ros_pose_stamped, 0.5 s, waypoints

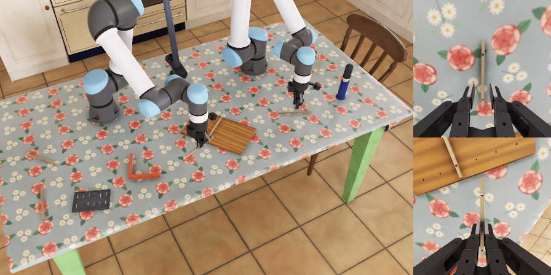R 528 -115 863, 1 0 -100, 94 34 1, 5. L 465 421 826, 0 0 -100, 92 -40 0, 28. Camera 1603 -565 2151, -62 28 -73, 42 91 -1
right_pose: {position: {x: 0.5281, y: -0.1153, z: 0.8632}, orientation: {x: 0.575, y: 0.818, z: 0.002, w: 0.006}}
right_gripper: {position: 0.0048}
left_pose: {position: {x: 0.4648, y: 0.4213, z: 0.8262}, orientation: {x: 0.836, y: 0.549, z: 0.000, w: 0.001}}
left_gripper: {position: 0.0280}

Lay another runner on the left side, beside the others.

right_pose: {position: {x: 0.4489, y: 0.0294, z: 0.8504}, orientation: {x: 0.446, y: 0.895, z: 0.003, w: 0.003}}
right_gripper: {position: 0.0000}
